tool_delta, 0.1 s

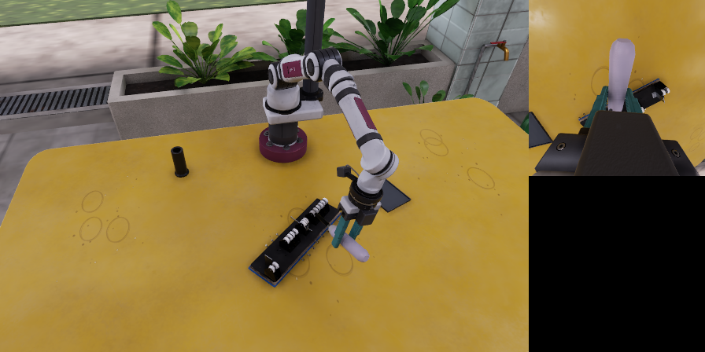R 173 738 565, -19 98 -5, -93 -19 -32, 30. Camera 860, -2 68 73, 100 2 0

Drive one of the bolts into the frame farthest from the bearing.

R503441498508503479470
